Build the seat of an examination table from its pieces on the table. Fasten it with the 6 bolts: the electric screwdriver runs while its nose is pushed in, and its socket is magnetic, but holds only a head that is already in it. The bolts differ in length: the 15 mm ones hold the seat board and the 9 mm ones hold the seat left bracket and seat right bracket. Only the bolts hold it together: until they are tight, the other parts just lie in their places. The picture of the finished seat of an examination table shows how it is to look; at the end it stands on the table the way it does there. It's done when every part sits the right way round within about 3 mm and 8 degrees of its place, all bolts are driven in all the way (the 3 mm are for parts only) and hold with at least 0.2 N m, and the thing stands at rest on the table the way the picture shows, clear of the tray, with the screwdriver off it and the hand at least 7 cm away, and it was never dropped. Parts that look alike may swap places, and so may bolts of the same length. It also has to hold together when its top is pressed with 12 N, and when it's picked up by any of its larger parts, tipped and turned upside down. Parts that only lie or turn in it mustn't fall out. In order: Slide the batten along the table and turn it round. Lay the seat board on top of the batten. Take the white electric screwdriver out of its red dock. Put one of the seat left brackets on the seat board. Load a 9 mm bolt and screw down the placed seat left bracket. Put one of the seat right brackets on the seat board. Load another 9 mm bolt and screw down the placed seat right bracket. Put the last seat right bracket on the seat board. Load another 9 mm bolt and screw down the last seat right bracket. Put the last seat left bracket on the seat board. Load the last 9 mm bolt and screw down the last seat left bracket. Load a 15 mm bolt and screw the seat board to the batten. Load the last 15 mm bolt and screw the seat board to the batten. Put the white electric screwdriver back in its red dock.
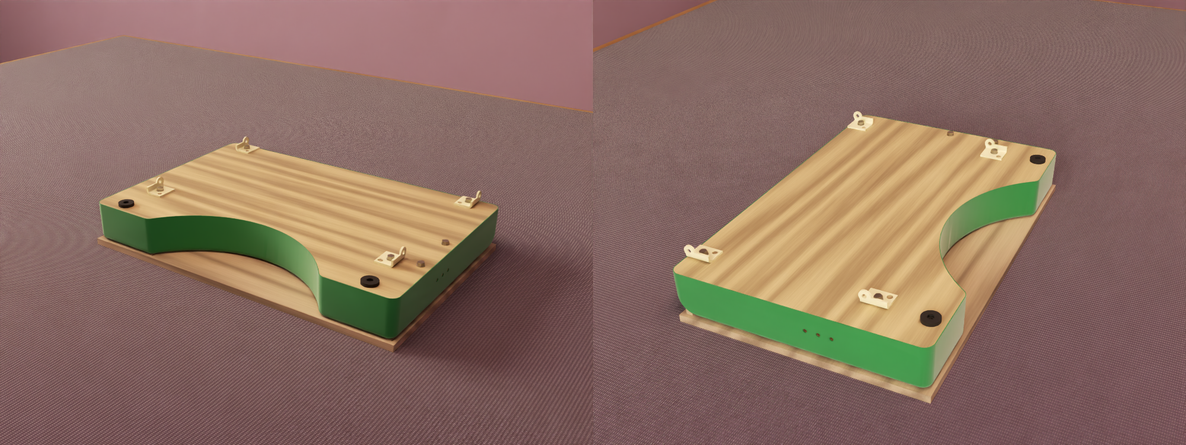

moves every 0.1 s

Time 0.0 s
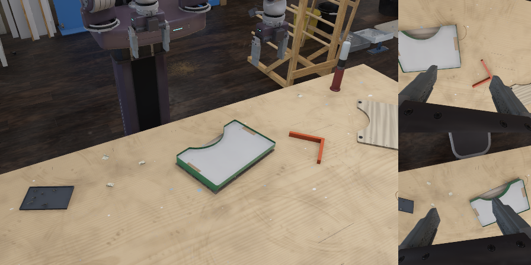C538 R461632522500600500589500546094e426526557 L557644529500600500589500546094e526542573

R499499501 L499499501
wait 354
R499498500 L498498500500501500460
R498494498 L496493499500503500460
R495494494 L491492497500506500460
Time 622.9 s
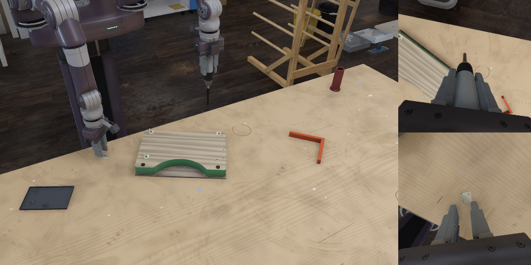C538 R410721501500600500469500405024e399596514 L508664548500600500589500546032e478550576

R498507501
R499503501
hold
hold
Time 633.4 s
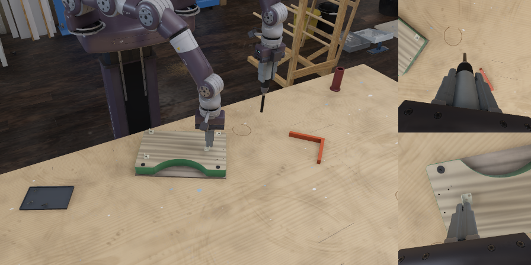C538 R510704491500600500400500505000e466597519 L561665535499600500589501546032e528550564

B522524500
B513515500
hold
hold
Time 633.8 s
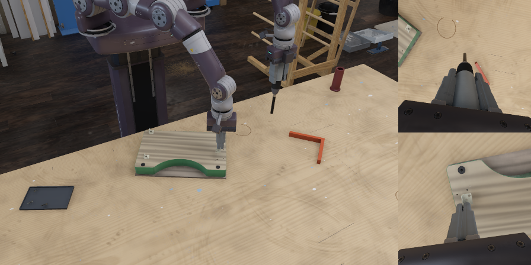C538 R517704490500600500400500505000e475596517 L568664533499600500589500546032e537550561

hold
hold
hold
hold
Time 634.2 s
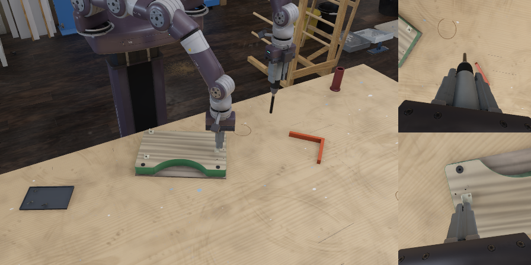C538 R516704490500600500400500505000e475597517 L568665533499600500589501546032e537550561

hold
R498498501
hold
hold
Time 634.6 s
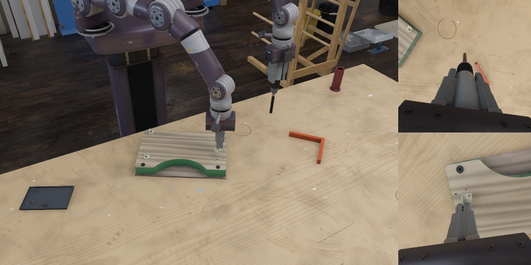C538 R516704490500600500400500505000e475597517 L567664533500600500589500546032e537550561

hold
hold
hold
hold
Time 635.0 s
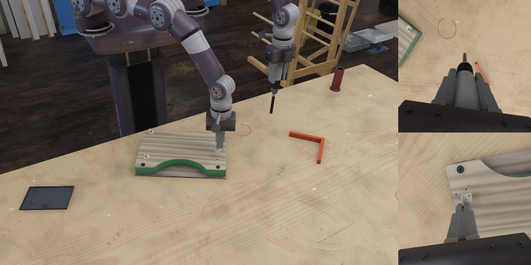C538 R516704490500600500400500505000e475597517 L567664533500600500589500546032e537550561

hold
hold
hold
hold
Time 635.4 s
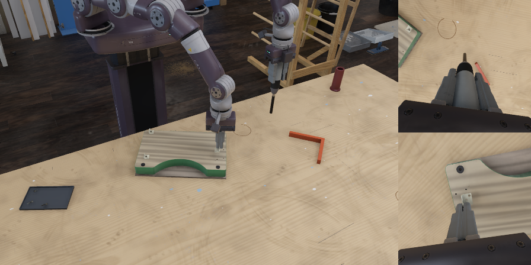C538 R516704490500600500400500505000e475597517 L567664533500600500589500546032e537550561

hold
hold
hold
hold
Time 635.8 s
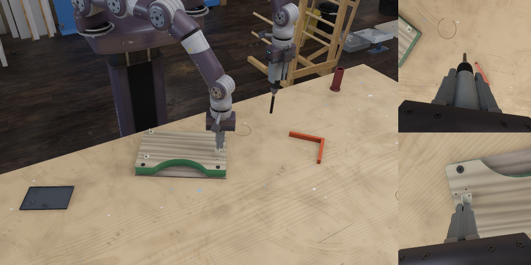C538 R516704490500600500400500505000e475597517 L567664533500600500589500546032e537550561

hold
hold
hold
hold
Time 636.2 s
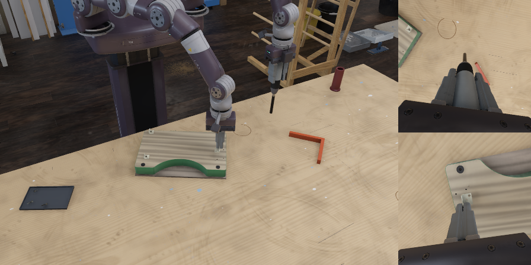C538 R516704490500600500400500505000e475597517 L567664533500600500589500546032e537550561

hold
hold
hold
hold
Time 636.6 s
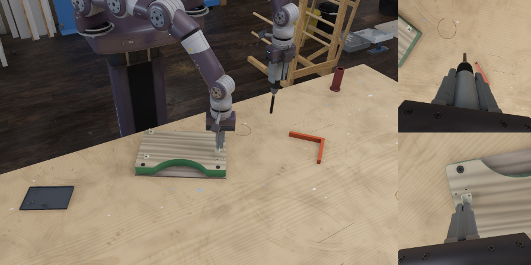C538 R516704490500600500400500505000e475597517 L567664533500600500589500546032e537550561

hold
hold
hold
hold
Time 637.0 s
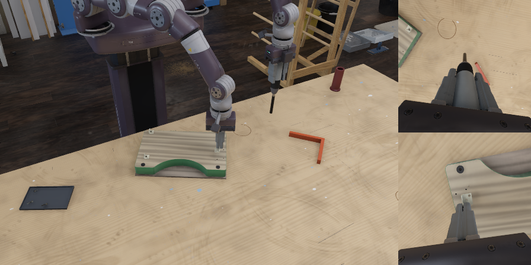C538 R516704490500600500400500505000e475597517 L567664533500600500589500546032e537550561

hold
hold
hold
hold
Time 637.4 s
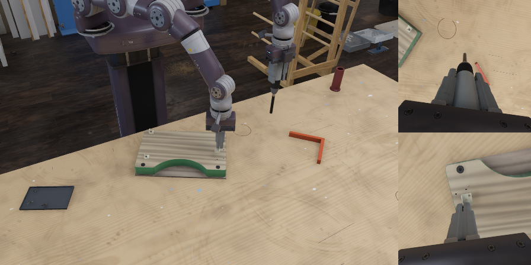C538 R516704490500600500400500505000e475597517 L567664533500600500589500546032e537550561

hold
hold
hold
hold
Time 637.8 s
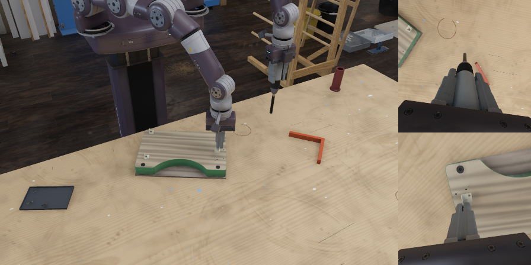C538 R516704490500600500400500505000e475597517 L567664533500600500589500546032e537550561

hold
hold
hold
hold
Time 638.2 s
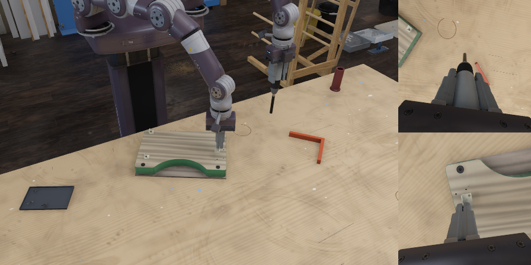C538 R516704490500600500400500505000e475597517 L567664533500600500589500546032e537550561

hold
hold
hold
hold
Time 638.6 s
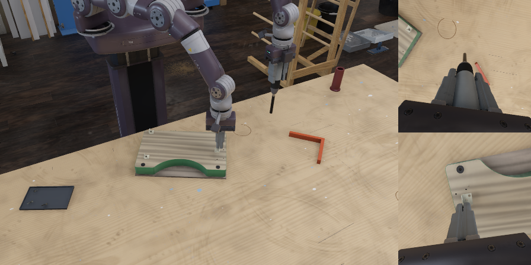C538 R516704490500600500400500505000e475597517 L567664533500600500589500546032e537550561

hold
hold
hold
hold
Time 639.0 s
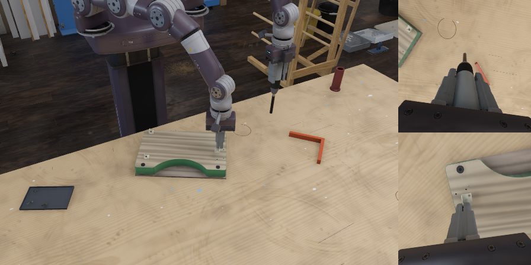C538 R516704490500600500400500505000e475597517 L567664533500600500589500546032e537550561

hold
hold
hold
hold
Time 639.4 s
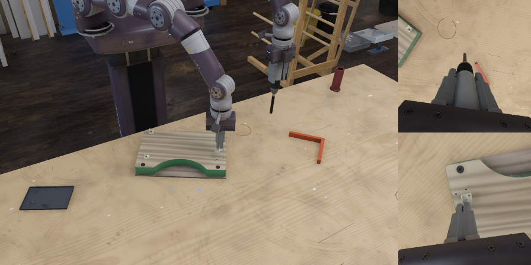C538 R516704490500600500400500505000e475597517 L567664533500600500589500546032e537550561

hold
hold
hold
hold
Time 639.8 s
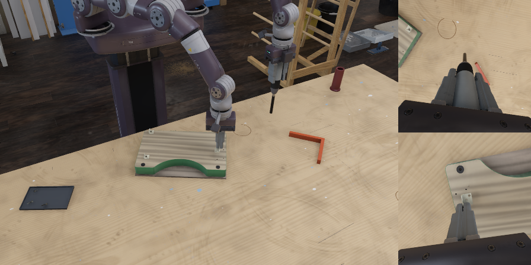C538 R516704490500600500400500505000e475597517 L567664533500600500589500546032e537550561

hold
hold
hold
hold
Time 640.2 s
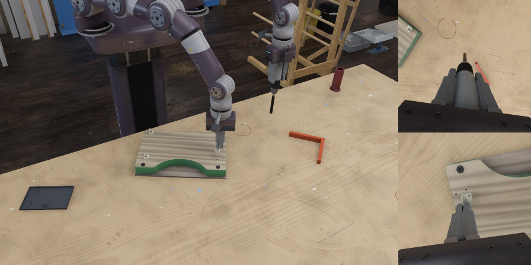C538 R516704490500600500400500505000e475597517 L567664533500600500589500546032e537550561

hold
hold
hold
hold
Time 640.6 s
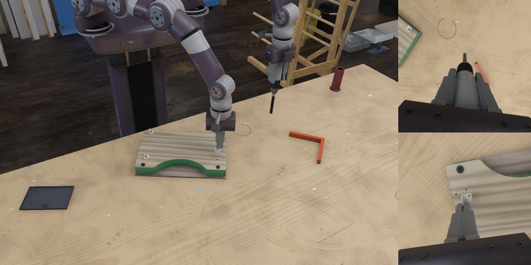C538 R516704490500600500400500505000e475597517 L567664533500600500589500546032e537550561

hold
hold
hold
hold
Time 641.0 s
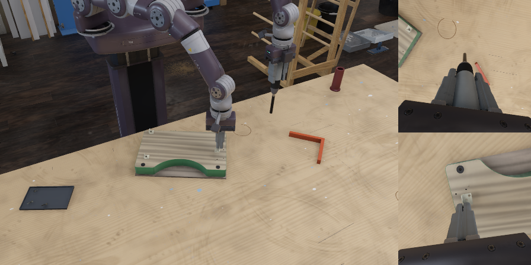C538 R516704490500600500400500505000e475597517 L567664533500600500589500546032e537550561

hold
hold
hold
hold
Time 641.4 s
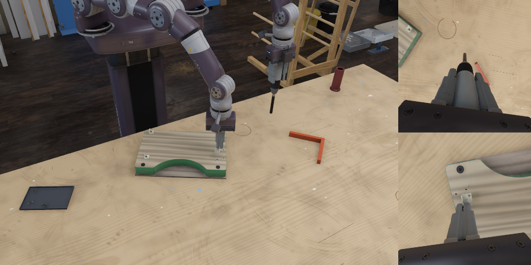C538 R516704490500600500400500505000e475597517 L567664533500600500589500546032e537550561

hold
hold
hold
hold
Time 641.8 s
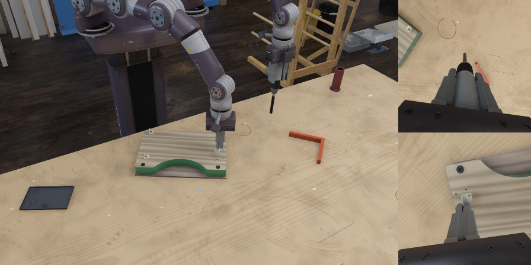C538 R516704490500600500400500505000e475597517 L567664533500600500589500546032e537550561

hold
hold
hold
hold
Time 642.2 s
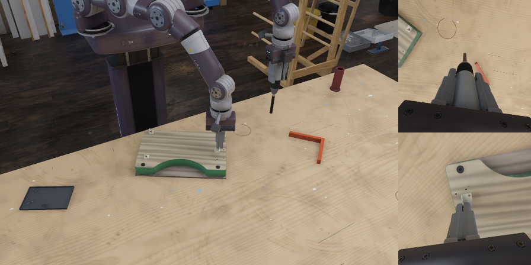C538 R516704490500600500400500505000e475597517 L567664533500600500589500546032e537550561

hold
hold
hold
hold
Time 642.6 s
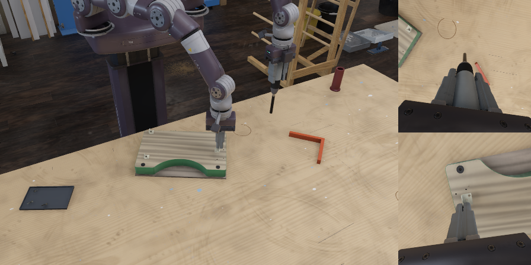C538 R516704490500600500400500505000e475597517 L567664533500600500589500546032e537550561

hold
hold
hold
hold
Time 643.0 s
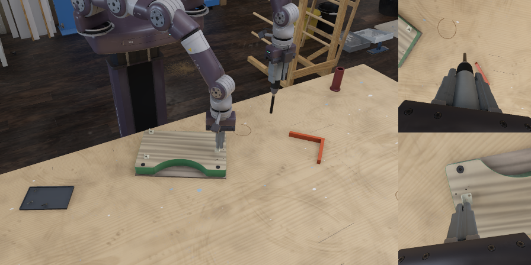C538 R516704490500600500400500505000e475597517 L567664533500600500589500546032e537550561

hold
hold
hold
hold
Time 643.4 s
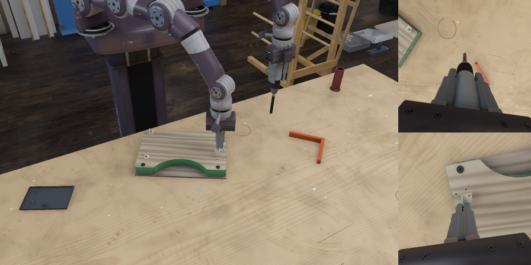C538 R516704490500600500400500505000e475597517 L567664533500600500589500546032e537550561

hold
hold
hold
hold
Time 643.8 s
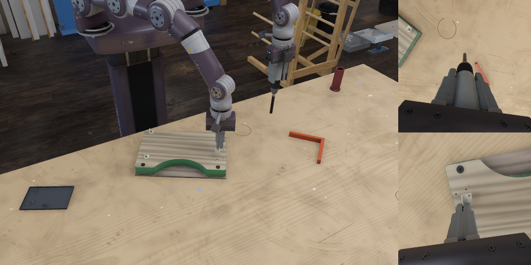C538 R516704490500600500400500505000e475597517 L567664533500600500589500546032e537550561

hold
hold
hold
hold
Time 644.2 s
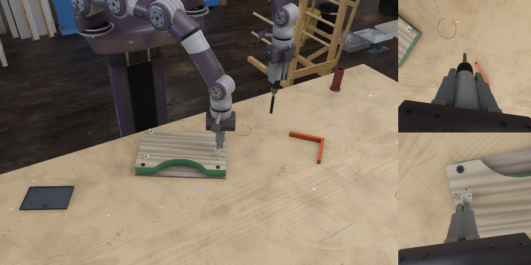C538 R516704490500600500400500505000e475597517 L567664533500600500589500546032e537550561

hold
hold
hold
hold
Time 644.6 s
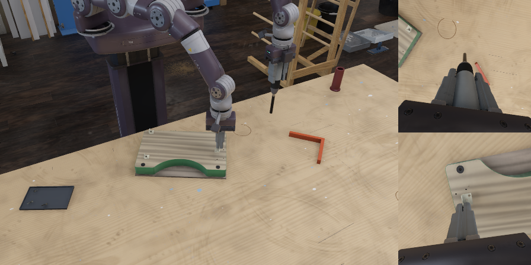C538 R516704490500600500400500505000e475597517 L567664533500600500589500546032e537550561

hold
hold
hold
hold
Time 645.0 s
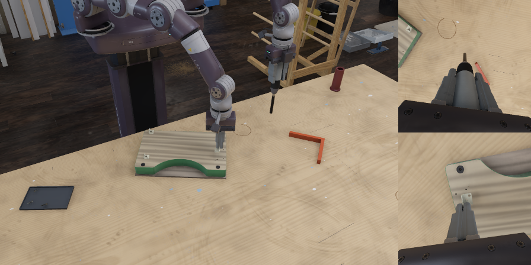C538 R516704490500600500400500505000e475597517 L567664533500600500589500546032e537550561

hold
hold
hold
hold
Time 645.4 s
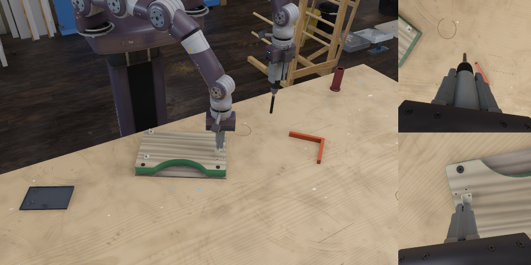C538 R516704490500600500400500505000e475597517 L567664533500600500589500546032e537550561

hold
hold
hold
hold
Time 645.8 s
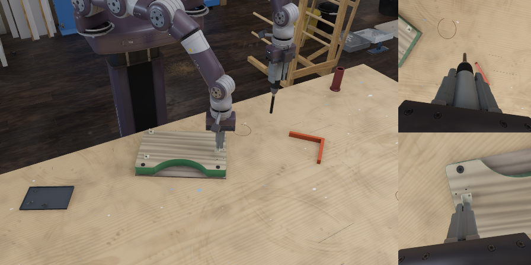C538 R516704490500600500400500505000e475597517 L567664533500600500589500546032e537550561

hold
hold
hold
hold
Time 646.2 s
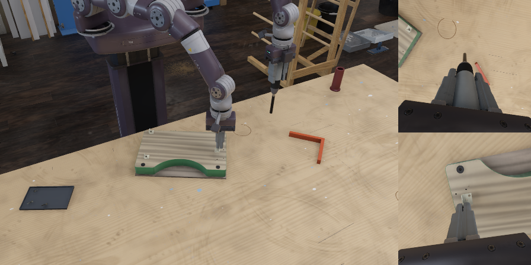C538 R516704490500600500400500505000e475597517 L567664533500600500589500546032e537550561

hold
hold
hold
hold
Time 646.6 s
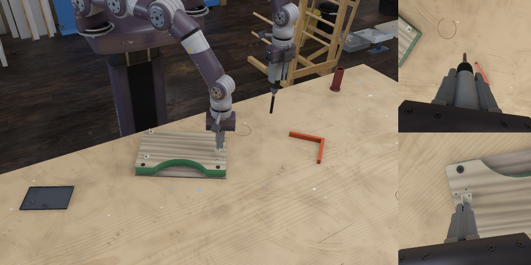C538 R516704490500600500400500505000e475597517 L567664533500600500589500546032e537550561

hold
hold
hold
hold
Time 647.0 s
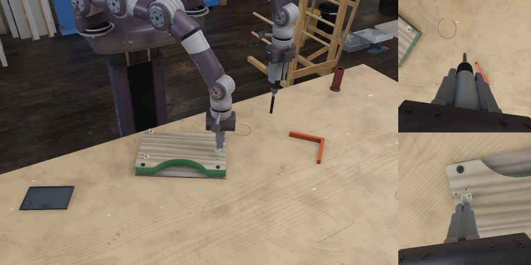C538 R516704490500600500400500505000e475597517 L567664533500600500589500546032e537550561

hold
hold
hold
hold
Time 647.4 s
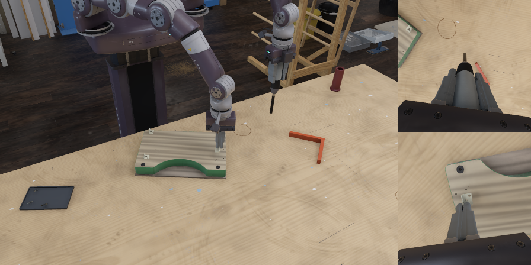C538 R516704490500600500400500505000e475597517 L567664533500600500589500546032e537550561

hold
hold
hold
hold
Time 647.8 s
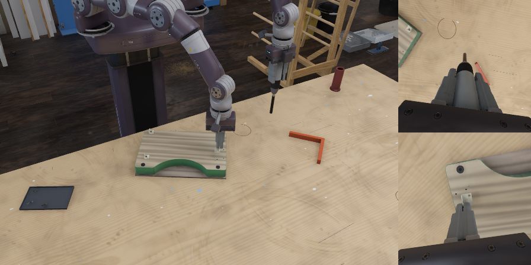C538 R516704490500600500400500505000e475597517 L567664533500600500589500546032e537550561

hold
hold
R498500500
R498508498497500500500
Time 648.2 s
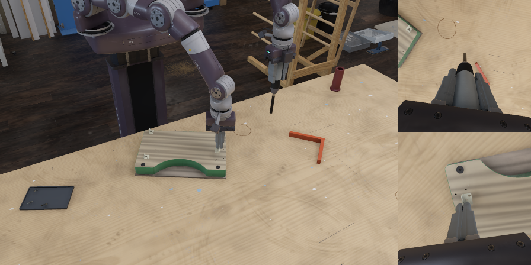C538 R516704490500600500400500505000e475597517 L567664533500600500589500546032e537550561

R498516497495500500500
R499517497495501500500
R498514498496501500500
R498510499
